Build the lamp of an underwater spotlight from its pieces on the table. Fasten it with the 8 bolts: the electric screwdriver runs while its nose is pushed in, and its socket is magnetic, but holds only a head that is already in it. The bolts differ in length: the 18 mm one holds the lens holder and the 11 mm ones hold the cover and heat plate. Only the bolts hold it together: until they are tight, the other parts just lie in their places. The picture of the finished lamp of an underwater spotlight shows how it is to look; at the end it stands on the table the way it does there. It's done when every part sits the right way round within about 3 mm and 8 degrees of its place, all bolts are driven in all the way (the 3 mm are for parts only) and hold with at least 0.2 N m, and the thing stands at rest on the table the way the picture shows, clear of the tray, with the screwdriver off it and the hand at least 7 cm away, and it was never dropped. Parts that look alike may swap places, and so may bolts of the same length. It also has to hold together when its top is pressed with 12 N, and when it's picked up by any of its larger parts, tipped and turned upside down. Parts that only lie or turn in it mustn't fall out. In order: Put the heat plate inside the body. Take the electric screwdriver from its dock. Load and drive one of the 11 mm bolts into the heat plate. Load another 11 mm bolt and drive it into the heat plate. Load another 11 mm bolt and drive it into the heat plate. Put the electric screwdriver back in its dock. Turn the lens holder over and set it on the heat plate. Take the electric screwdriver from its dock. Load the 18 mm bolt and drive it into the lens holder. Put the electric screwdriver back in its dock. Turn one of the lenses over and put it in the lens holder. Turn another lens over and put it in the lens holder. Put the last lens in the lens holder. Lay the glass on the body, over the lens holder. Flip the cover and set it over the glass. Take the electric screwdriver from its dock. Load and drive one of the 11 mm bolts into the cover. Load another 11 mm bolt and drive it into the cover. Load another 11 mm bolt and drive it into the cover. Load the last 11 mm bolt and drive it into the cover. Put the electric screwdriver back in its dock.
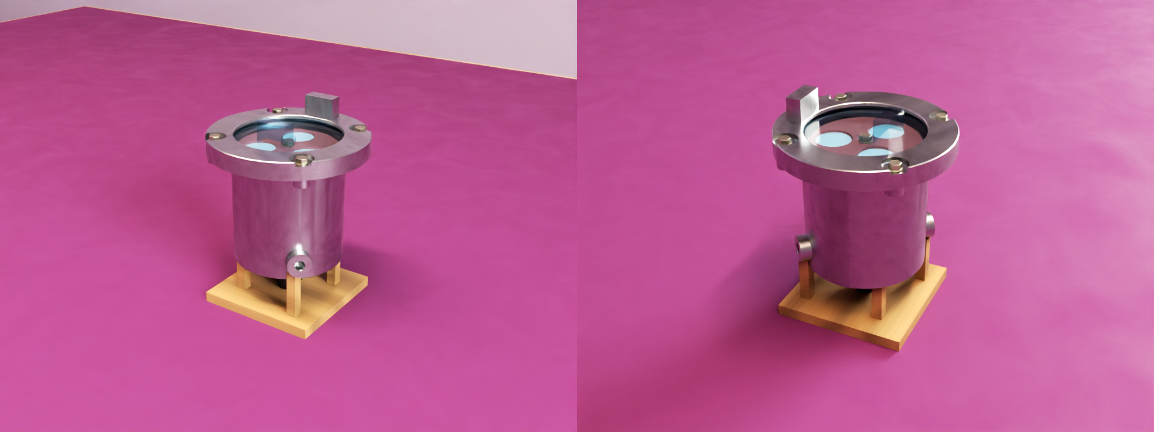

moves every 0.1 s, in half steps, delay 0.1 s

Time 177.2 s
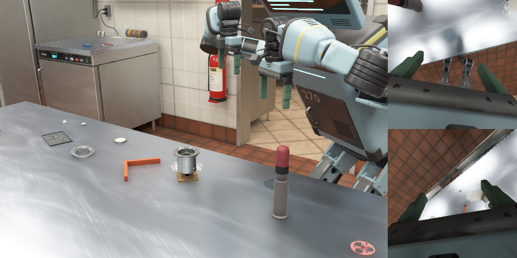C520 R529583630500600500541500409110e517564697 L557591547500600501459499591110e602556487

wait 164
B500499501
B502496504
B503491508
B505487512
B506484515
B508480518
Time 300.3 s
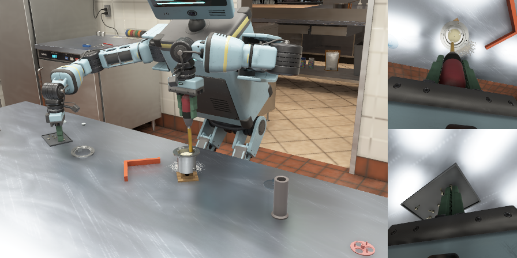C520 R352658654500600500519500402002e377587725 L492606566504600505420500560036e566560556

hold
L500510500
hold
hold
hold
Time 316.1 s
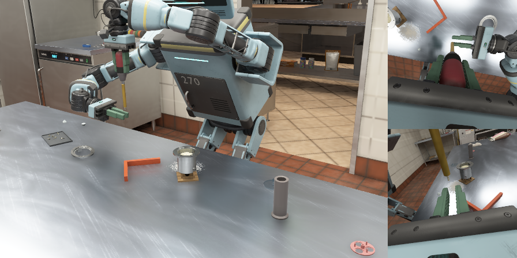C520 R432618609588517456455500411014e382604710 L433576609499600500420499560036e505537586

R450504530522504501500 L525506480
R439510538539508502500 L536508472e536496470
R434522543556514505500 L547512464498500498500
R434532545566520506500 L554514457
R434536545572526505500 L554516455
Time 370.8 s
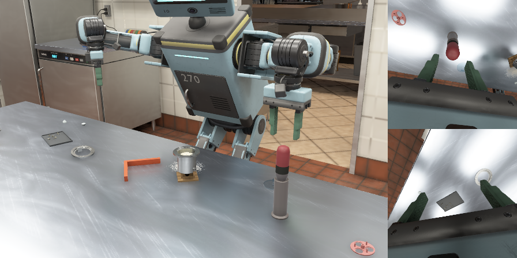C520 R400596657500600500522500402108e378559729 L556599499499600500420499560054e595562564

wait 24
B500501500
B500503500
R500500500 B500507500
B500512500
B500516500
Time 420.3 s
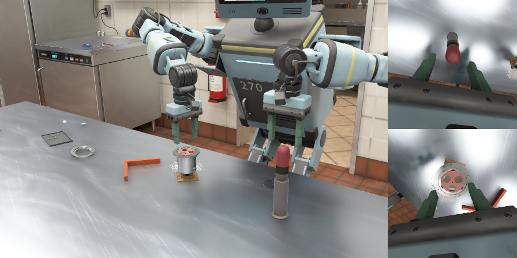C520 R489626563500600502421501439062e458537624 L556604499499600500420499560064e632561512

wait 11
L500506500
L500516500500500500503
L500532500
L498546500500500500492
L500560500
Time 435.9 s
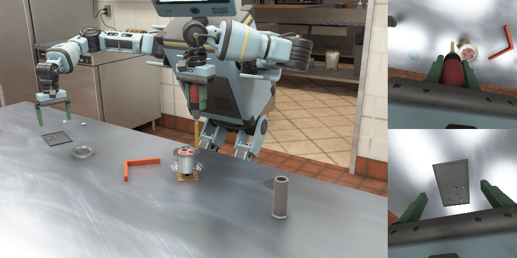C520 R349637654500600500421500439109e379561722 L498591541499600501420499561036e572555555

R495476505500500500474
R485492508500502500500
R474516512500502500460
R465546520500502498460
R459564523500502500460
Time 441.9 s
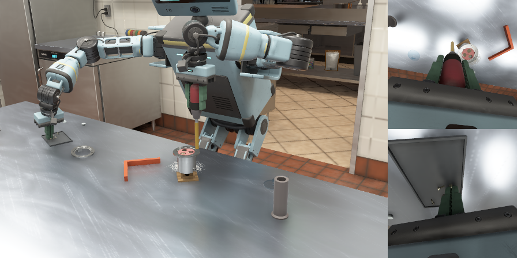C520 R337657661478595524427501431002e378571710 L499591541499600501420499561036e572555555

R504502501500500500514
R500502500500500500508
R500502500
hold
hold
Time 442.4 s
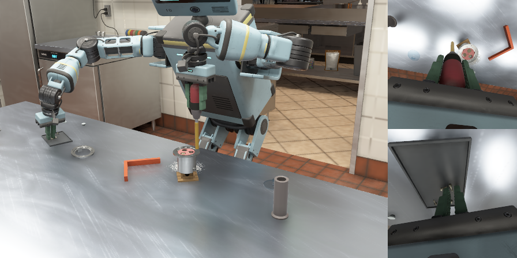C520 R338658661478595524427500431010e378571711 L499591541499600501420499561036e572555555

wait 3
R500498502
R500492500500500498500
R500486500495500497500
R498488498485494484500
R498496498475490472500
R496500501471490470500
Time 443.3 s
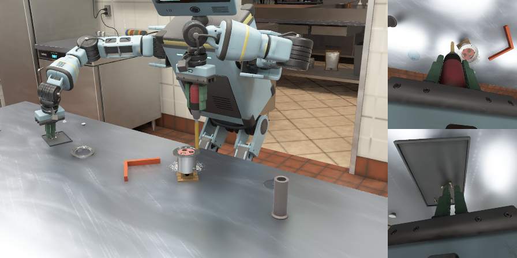C520 R338655661483597519429501430010e378570714 L499591541499600501420499561036e572555555

R496500501474490476500
R498500500484494486500
hold
R502500498500500498500
hold
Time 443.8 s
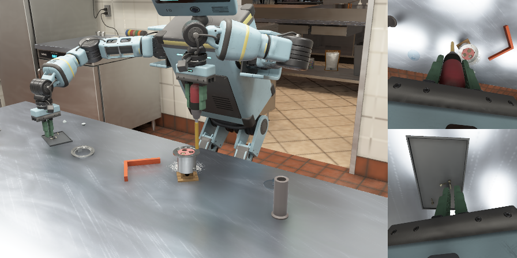C520 R338655661500600500434500425010e379572720 L499591541499600501420499561036e572555555

hold
hold
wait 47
R500502502500498500500
R500506502500492500500
R500510502500488500500
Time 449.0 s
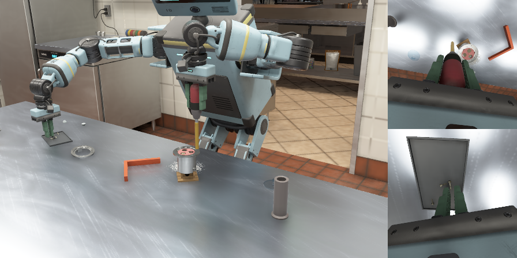C520 R338655660500600500434501425010e379573720 L499591541499600501420499561036e572555555

R500512502500488500500
R500512502
R500510500
R502506500
hold
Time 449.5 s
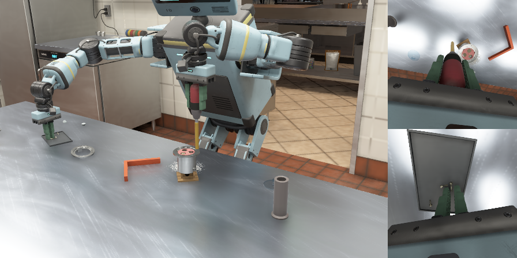C520 R338658661500600501440501420010e379574719 L499591541499600501420499561036e572555555

R500504500500498500500
hold
R502504500500500500500
hold
hold
R500504500500500500503
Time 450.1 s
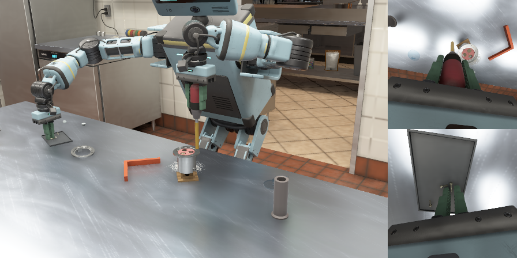C520 R338658661500600500440500420010e379574719 L499591542499600500420499561036e572555555

R500504500500500500503
R502504502500500500495
hold
R500504500
hold
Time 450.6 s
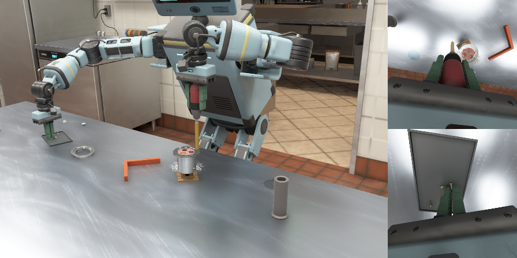C520 R338658661500600500441500420005e379574720 L499591541499600501420499561036e572555555

hold
R500504500500500500495
hold
hold
hold
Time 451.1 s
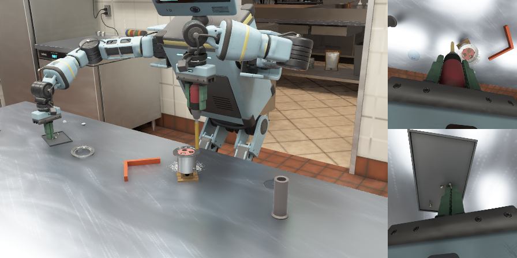C520 R338658661500600500441500420002e379574720 L499591541499600501420499561036e572555555

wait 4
R500500502
R500494502
R502490498
R507488493
R514492486
R521496480
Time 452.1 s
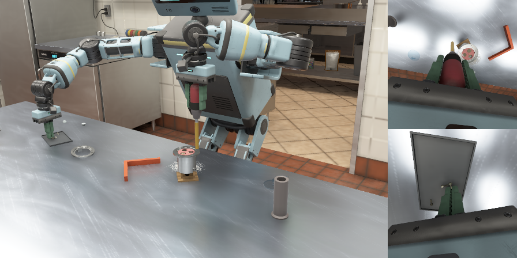C520 R339657660500600500441500420002e379573720 L499591541499600501420499561036e572555555

R523502478
R521504480
R514508488
R505510495
R500510500e499498494
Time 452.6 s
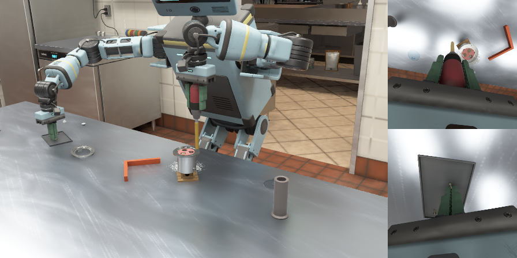C520 R344657655500600500441500419002e378573718 L499591541499600501420499561036e572555555

R500506502500500498514
R500502502500500500508
R498502500
hold
hold
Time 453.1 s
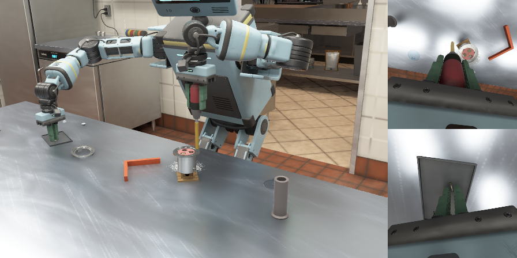C520 R344658655500600500441500420010e378573718 L499591541499600500420499561036e572555555

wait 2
R500498500
R500492500
R502486498
R505486495
hold
R502496498
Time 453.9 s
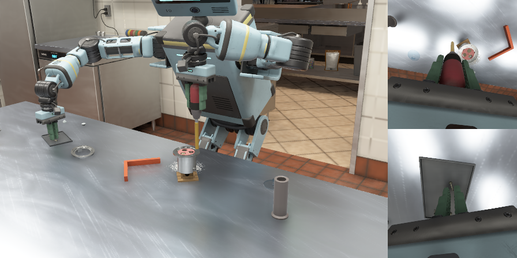C520 R345656655500600500440500420010e378572718 L499591541499600501420499561036e572555555

R500498500
hold
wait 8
R500502500
R500504500
R500506500
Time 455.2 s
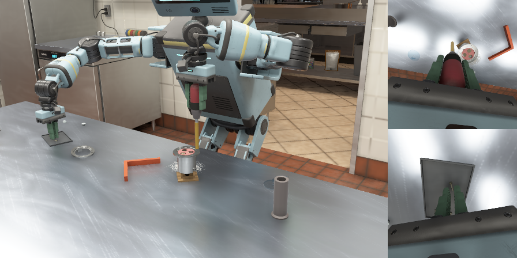C520 R345656655500600500441500420010e378572718 L499591541499600501420499561036e572555555

R500510502
R500512502
R500510500
R500506500
hold
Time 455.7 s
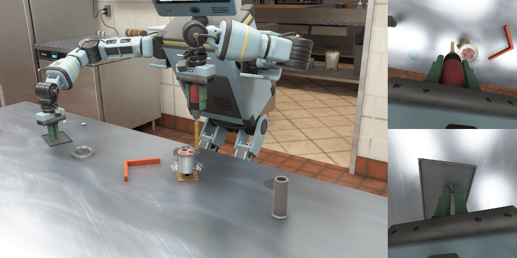C520 R345658655500600500441500420010e378573718 L499591541499600501420499561036e572555555

hold
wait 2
R500502502500500500503
R500502502500500500503
R500502500500500500495
hold
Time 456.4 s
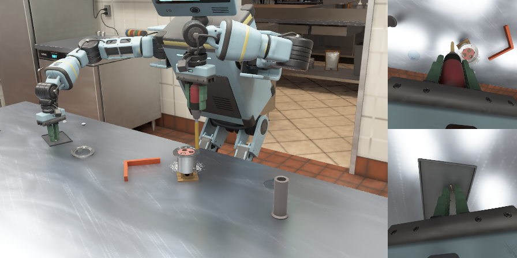C520 R345658655500600500441500420012e378573718 L499591541499600501420499561036e572555555

hold
hold
R500502500500500500495
hold
hold
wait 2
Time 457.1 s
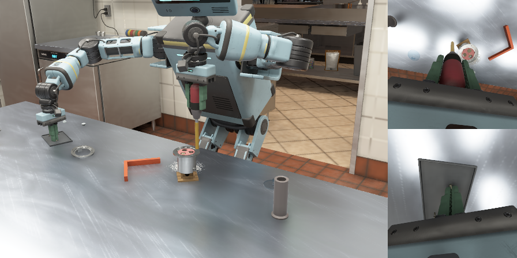C520 R345658655500600500441500420002e378573718 L499591541499600501420499561036e572555555

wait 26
R500500500
R500496500 L495496505
R500488500 L486494514
R503472495500500498500 L472490529
R511462492497500494500 L462486540
R530460483494498487500 L452482552
R551462474488498478500 L443480560
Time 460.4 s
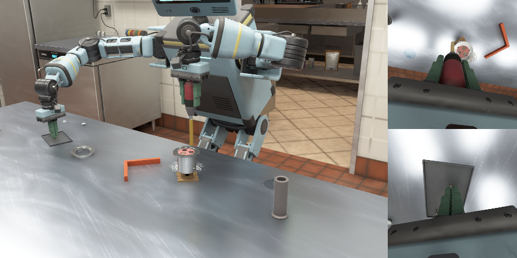C520 R346653654502600499441500420002e378571719 L493590547499600501420499561036e568554555

R573466460485496468500 L439480562
R588470452480494463500e500498500 L439482562e438478508
R595472451478494461500 L439482560
R594470453478496461500 L441480560
R594470453477496459500 L439480560
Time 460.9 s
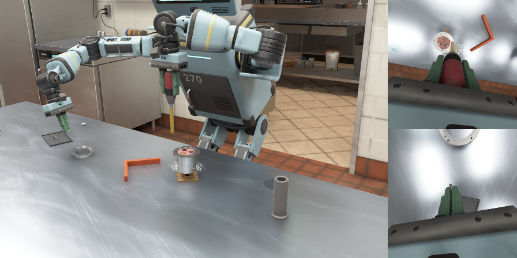C520 R366644643530594485445504417002e378571720 L477585564500600501420499561036e551549556

R594470455477496459500 L437482561e433478523
R594468453477496459500e499516494 L439482560
R593466451476496461500 L441480560
R593466447476496461500 L441480560
R591468449476496461500 L439482560502498500500e435480537
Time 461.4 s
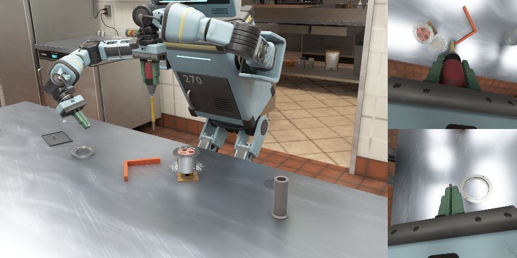C520 R392635630563572469450506413002e378575719 L460580580500600501420499561036e533544563

R589468449475498459500 L439484560
R588466452476498461500 L439482560
R590468451476498461500 L441484562
R589464449474498462500 L445484559
R580468455479500467500e509538470 L457494547
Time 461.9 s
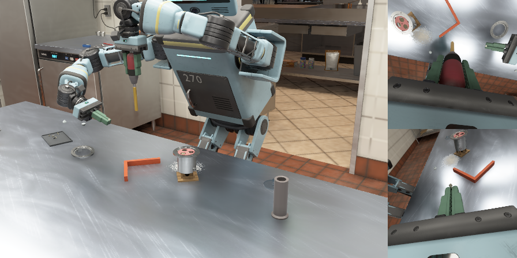C520 R416626616584536459455503411002e379585713 L443575597500600502420499560036e514540575

R571472462484500474500 L467504534
R560478470487500484500 L481514519
R545486477493500491500 L491518509
R526492486 L496516503
R515496492 L500510500
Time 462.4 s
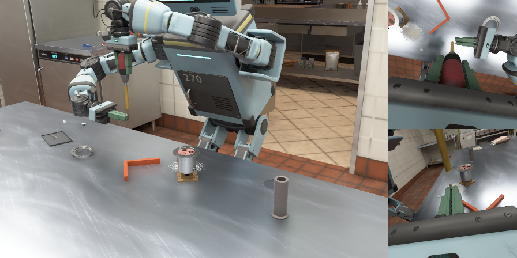C520 R434619607589511456456500410002e382593706 L435577606500600502420499560036e506541581

L500504500
hold
hold
hold
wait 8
L502500500e504492501
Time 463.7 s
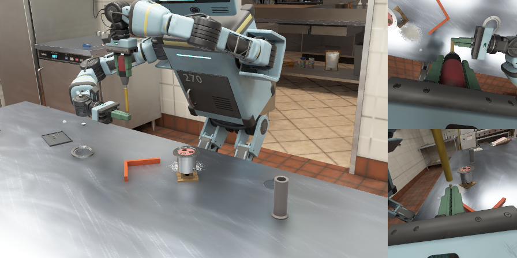C520 R436619606589511456456500410002e382593705 L435579606500600502420499560036e506542581

L504502499
R500498500 L504506499
R500496500 L504508499
L504510497
L502508498
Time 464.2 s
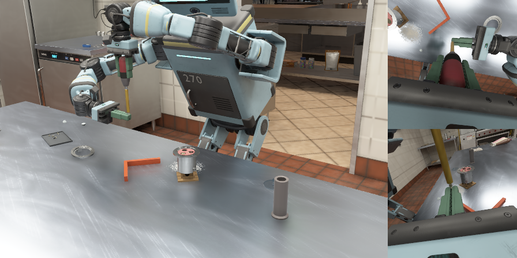C520 R436618606589511456456500410002e382594705 L436581606500600502420499560036e507541580

L500508500
L500508502
L500510502
L500510500
L500512500
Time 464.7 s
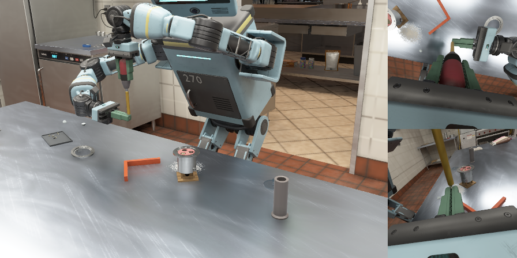C520 R436619606589512456456500410002e382594705 L436583605500600501420499560036e507542579

hold
hold
hold
hold
L500502500
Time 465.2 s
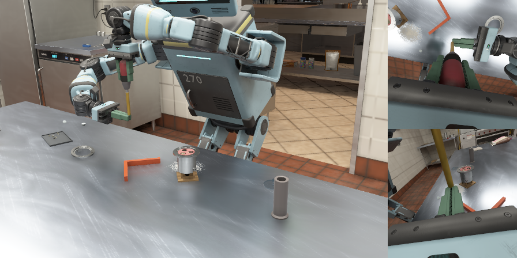C520 R436619606589512456456500410002e382593705 L436583605500600502420499560036e507543579

L500498500
R500498500500500498500 L500496500
L500496502
L500496502
hold
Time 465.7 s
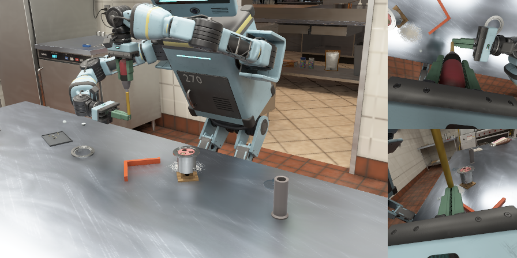C520 R436618606589511456456500410002e382594705 L436583605500600502420499560036e507543579

hold
L500498500
R500502502500500500515
R500502502500500500512
hold
hold
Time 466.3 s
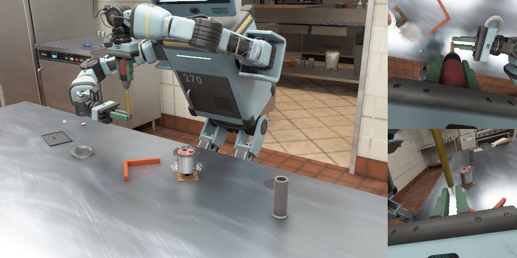C520 R436619606589511456456500410014e382594705 L436583605500600502420499560036e507543579

hold
L500492500
L500484502
L500474502
L502466500
L502470498
L502478500
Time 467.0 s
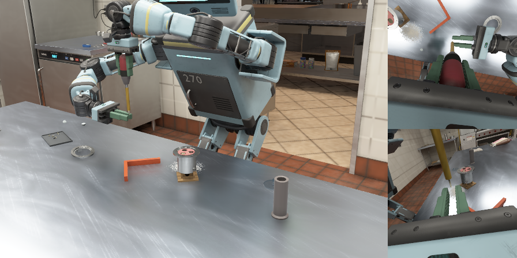C520 R436619606589511456456500410014e382594705 L436578606500600502420499560036e507540581

L500488500
hold
hold
hold
hold
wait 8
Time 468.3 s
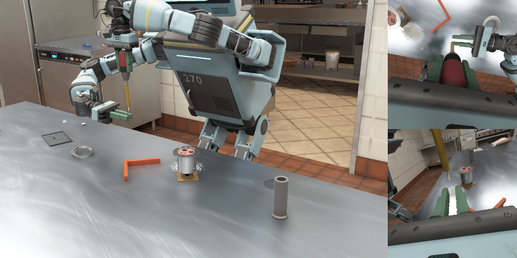C520 R436619606589511456456500410014e382594705 L436575605500600502420499560036e507539581

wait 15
L502498500
R490500504e498490502 L507500495
R481498507500500500507 L515502490
R482498503501500504500 L527506478
R495502493503498508515 L541512465
R524504470504496510500 L556516455e555508453
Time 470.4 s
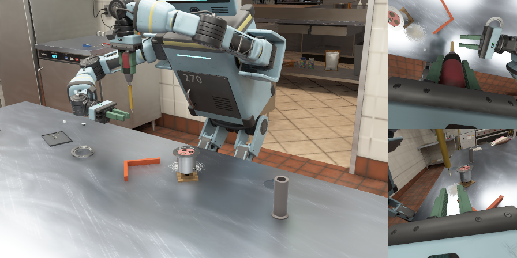C520 R433619607589513456456500410028e381592705 L440576602500600501420499560036e510540578

R555508449506494513517 L565520449
R571510436507492517500 L568520445
R575512434507492517518 L568520445
R579512433507494517500e526480409 L567522447e571514462
R580512433507494517517 L567524447
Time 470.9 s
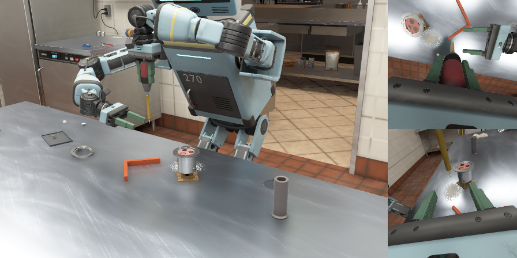C520 R449621591589527463462499407068e385590688 L458582587500600502420499560036e528544564

R583510434507494517500 L567520447
R585510434507494517517e550470405 L566520445
R583510434505494517500 L565520447
R579512435504492515512 L567520449
R572514442506494513500 L563518450e569514489
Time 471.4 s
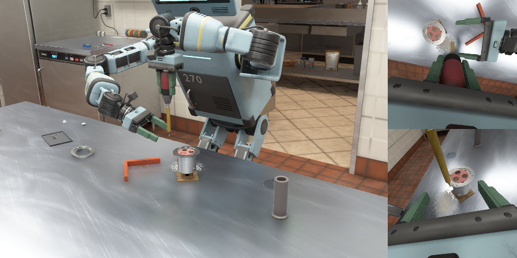C520 R472624573586543471469499405106e397583662 L476589573500600502420499560036e548550556

R563518452504496512500 L557520452
R549524466503498508500 L545520463498500498500
R535526480 L532520475
R521520493500500502500 L516514487500500500500
R512514498 L505508495
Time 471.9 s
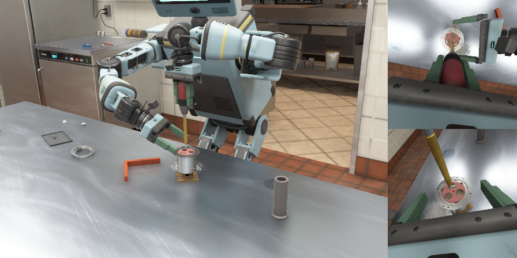C520 R486630563583550476472501404109e413583646 L489595562500600501420500560036e564555554

L500504498
hold
R500500500 L500498500
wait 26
R502508500
R506518499500500500497
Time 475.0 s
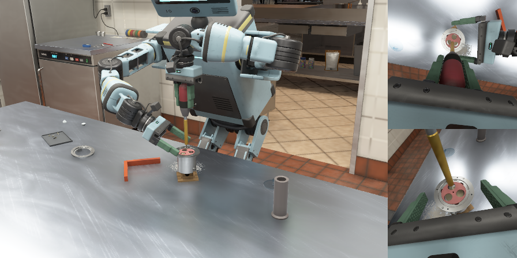C520 R487631563583550476472500404109e414584646 L489596562500600501420499560036e565556554

R510524498500500500507e511510494
R514524498500500500490
R512516496500500500494
R508508497
hold
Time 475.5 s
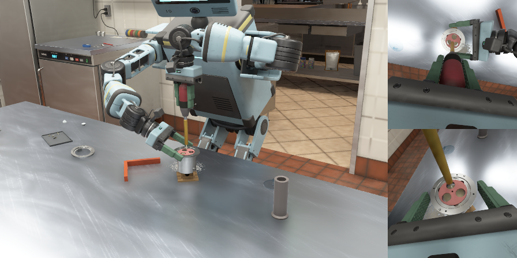C520 R490637562583550476472501404100e417587644 L489596562500600501420499560036e565556554

hold
R500500500500500500478
R500500500
hold
hold
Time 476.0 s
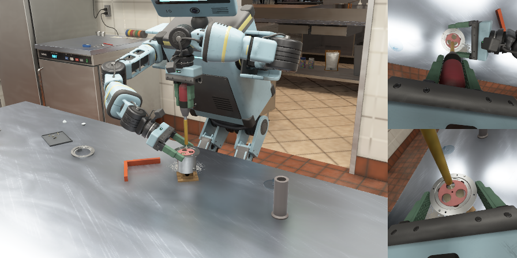C520 R490637562583550476472501404090e418587644 L489596562500600501420499560036e565556554

hold
R500504498
R500506500
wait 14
L498500500
L496504501
L496508501
L498510500
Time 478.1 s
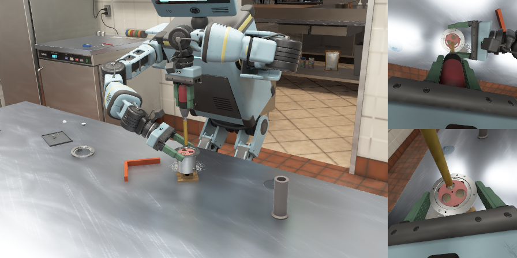C520 R490637562583549476472500404090e418587644 L489597562500600501420499560036e564556554

L498508500
L500506500
L500504500
L502504498
L500506498
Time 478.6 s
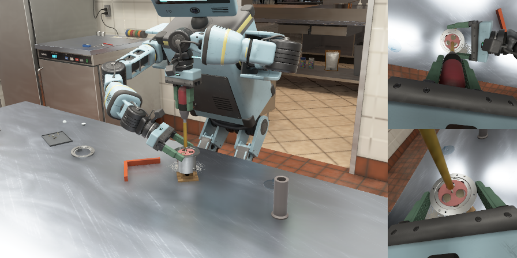C520 R490637562583549476472500404090e418587644 L489598562500600501420499560036e564557554

L500508500
L500508500
hold
hold
hold
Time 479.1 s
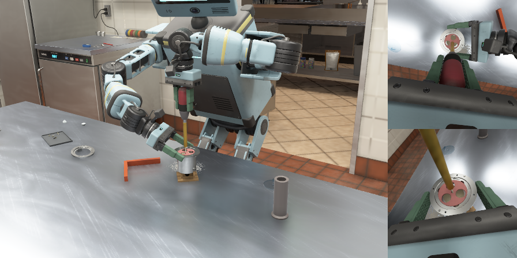C520 R490637562583549476472500404090e418588644 L489599562500600501420499560036e564557554

hold
hold
hold
hold
L502504498
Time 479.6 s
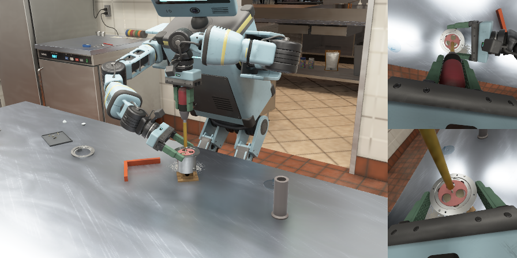C520 R490637562583549476472500404090e418588644 L489599562500600501420499560036e564557554

L502502498
L502502500
L502502500
hold
L502504502
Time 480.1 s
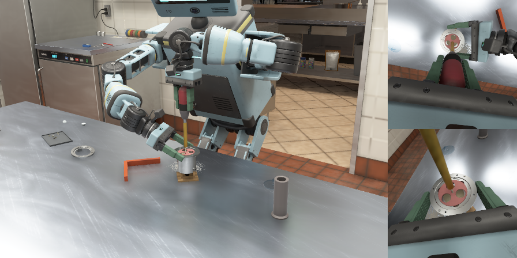C520 R490637562583549476472500404090e418587644 L489598562500600501420499560036e565557554

hold
L500502500502500498500
hold
hold
L502500498
